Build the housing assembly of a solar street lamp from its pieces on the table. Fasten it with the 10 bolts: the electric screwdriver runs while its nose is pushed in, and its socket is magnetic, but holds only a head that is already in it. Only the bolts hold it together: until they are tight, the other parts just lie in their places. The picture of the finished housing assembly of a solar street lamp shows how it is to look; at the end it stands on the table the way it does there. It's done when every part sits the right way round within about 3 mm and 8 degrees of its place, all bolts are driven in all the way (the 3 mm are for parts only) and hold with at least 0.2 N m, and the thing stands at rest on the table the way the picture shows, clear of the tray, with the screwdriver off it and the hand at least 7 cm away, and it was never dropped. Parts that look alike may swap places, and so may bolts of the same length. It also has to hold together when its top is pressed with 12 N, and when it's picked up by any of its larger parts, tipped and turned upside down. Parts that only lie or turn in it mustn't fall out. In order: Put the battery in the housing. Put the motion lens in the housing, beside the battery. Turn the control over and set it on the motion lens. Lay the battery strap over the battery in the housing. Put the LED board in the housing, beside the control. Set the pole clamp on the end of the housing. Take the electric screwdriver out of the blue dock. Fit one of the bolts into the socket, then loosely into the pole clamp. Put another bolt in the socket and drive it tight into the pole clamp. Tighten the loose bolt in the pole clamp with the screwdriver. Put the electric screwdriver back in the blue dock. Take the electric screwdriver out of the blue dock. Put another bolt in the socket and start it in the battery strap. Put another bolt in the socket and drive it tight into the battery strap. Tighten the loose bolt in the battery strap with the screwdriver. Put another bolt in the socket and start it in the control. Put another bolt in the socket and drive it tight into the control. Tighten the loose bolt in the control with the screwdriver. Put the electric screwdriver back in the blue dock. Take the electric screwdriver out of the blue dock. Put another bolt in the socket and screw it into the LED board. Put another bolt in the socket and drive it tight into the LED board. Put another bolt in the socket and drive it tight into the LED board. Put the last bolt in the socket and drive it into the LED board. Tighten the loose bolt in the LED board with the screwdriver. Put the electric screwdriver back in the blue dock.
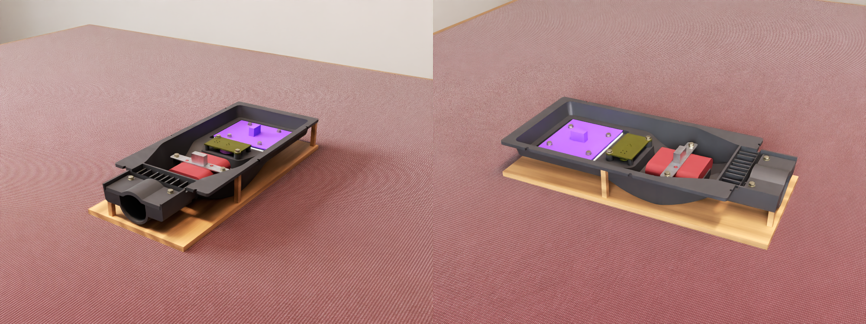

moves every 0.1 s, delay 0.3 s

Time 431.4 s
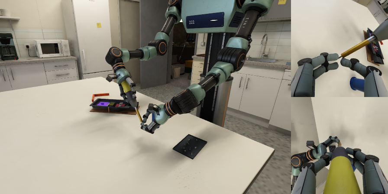C520 R482566427535578448449562560028t500477646i512523646m488522646e519513512 L494591415430562536503452588005t500512629i512489631m488490631e596521437

L502500500
L503501499
L503502498500500501500
L503502499
L504503499
L504503498
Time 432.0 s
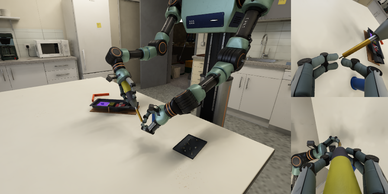C520 R482566427535578448449562560028t500477646i512523646m488522646e519513512 L495592415430562536503452588005t500512629i512490631m488490631e596521437

L504503498
L503502499
hold
L502498500
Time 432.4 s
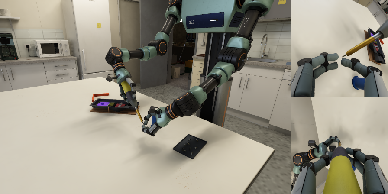C520 R482566427535578448449562560028t500477646i512523646m488522646e519513512 L496594414430561536503452588005t500512629i512490631m488490631e596520435

hold
hold
hold
hold
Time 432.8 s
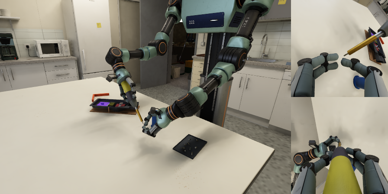C520 R482566427535578448449562560028t500477646i512523646m488522646e519513512 L496594413430561536503452588005t500512629i512490631m488490631e596520435

hold
hold
hold
hold
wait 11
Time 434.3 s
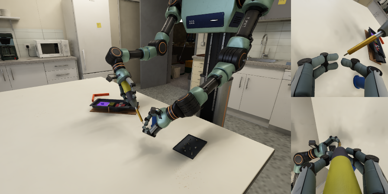C520 R482566427535578448449562560028t500477646i512523646m488522646e519513512 L496594413430562536503452588005t500512629i512490631m488490631e596520435

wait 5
Rt500524490
hold
hold
hold
hold
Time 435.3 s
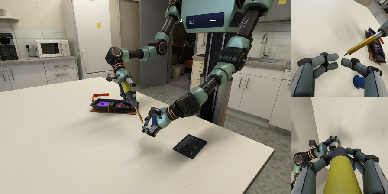C520 R482566427535578448449562560028t500477646i512523646m488522646e519513512 L496594413430562536503452588005t500512629i512490631m488490631e596520435

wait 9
Rm500481494
hold
R497497507503502501500 L507492498499501500500
R492497515507504502500i500479492m500481493 L514485495498502500500
R486497525511506503500 L516486495495505500500
R483497531513508504500 L511493500491510500500
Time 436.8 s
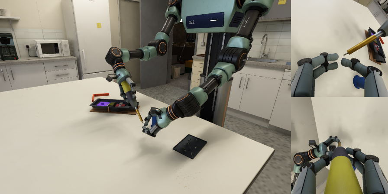C520 R482566427535578448449562560028t500478646i512523646m488522647e519513512 L496594413430562536503452588005t500512629i512490631m488490631e596520435

R480497535515509505500 L506498502487513500500
R480497534515510505500 L504501503486514500500
R480497534515510506500 L504502502487515501500
R481498534515510506500 L505502502487515501500
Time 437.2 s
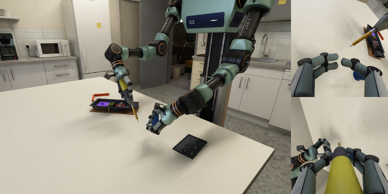C520 R477566436528586457453551571028t500478646i512523646m488522647e519514515 L501590412432564536510459591005t500512629i512490631m488490631e601523436

R481498533515510507500 L506502501487515500500
R481497532514511507500 L505501501487515500500
R481496534513511508500 L505501500487516500500
R481496535513511508500 L505501500487516500500
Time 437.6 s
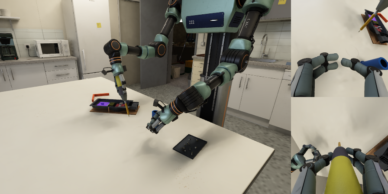C520 R468566451516595473461531587028t500478646i512523646m488522646e518516519 L503592413439570537529477593005t500512629i512490631m488490631e600522437

R482497532512510507500 L505501500488515500500
R483497527510509507500 L506501500488516499500
R487498520507506506500 L506501499488516499500
R492498514505504504500 L506501498488516499500
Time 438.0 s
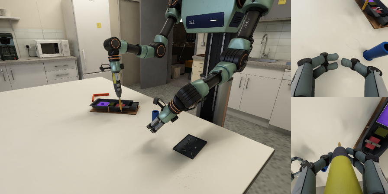C520 R459566465503599490473510596028t500477646i512523646m488522646e517517523 L506594412447577535549494587005t500512629i512490631m488490631e599522437

R497498507503502502500 L507501498489516499500
L508500498489516499500
R501497500 L507500497489516499500
L507500497489517499500
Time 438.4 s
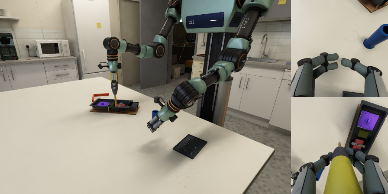C520 R453566474496600501482499598028t500477646i512523646m488522646e517517525 L508595412454582533565506575005t500512629i512490631m488490631e597521437

L507500497490517498500
L507500496490517498500
L507499495490517498500
L508499495490517498500
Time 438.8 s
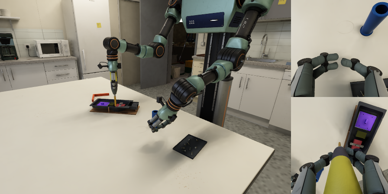C520 R452566475495600503483497598028t500477646i512523646m488522646e516517525 L511596410463588529583517554005t500512629i512490631m488490631e596521438

L508498495490517497500
L508498495490518497500
L508497494491517497500
L509497494492517497500
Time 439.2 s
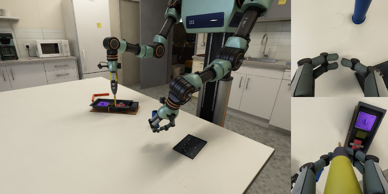C520 R452566475495600503483497598028t500477646i512523646m488522646e516517525 L514597408471593524593521529005t500512629i512490631m488490631e594520438

L508496493492517496500
L508495492492518496500
L509495492492518495500
L509495492492518495500
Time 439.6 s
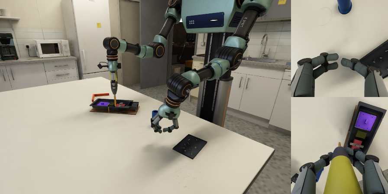C520 R452566475495600502483497598028t500477646i512523646m488522646e516517525 L518597404480596517598520503005t500512629i512490631m488490631e593520439

L509494492492518495500
L508494491493518495500
L508494492494516495500
L508494493495515495500
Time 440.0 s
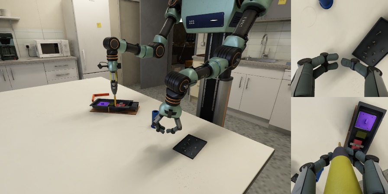C520 R452566475495600503483497598028t500477646i512523646m488522646e516517525 L522595400490599510596512476005t500512629i512490631m488490631e591519439

L507495496496511496500
L504496497497508497500
L503497499498504498500
hold
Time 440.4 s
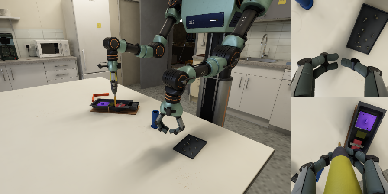C520 R452566475495600503483497598028t500477646i512523646m488522646e516517525 L525593396498600502588503453005t500512629i512490631m488490631e590519439

hold
hold
hold
hold
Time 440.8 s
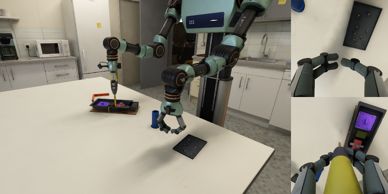C520 R452566475495600502483497598028t500477646i512523646m488522646e516517525 L526592395501600499584499446005t500512629i512490631m488490631e590518440

B499500500
B490502500
B474504500
R504496502 B458507500
B449509500
B447510500
